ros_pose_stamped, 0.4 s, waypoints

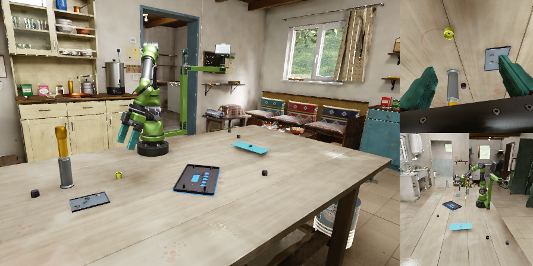R 255 -246 156, 0 -38 -92, 100 1 0, 94. Camera 1120 -569 438, -76 60 -25, 61 79 3
pose: {position: {x: 0.2553, y: -0.2457, z: 0.1563}, orientation: {x: 0.692, y: 0.695, z: -0.137, w: 0.138}}
gripper: {position: 0.0940}

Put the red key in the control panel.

pose: {position: {x: 0.2328, y: -0.2556, z: 0.1099}, orientation: {x: 0.817, y: 0.519, z: -0.211, w: 0.135}}
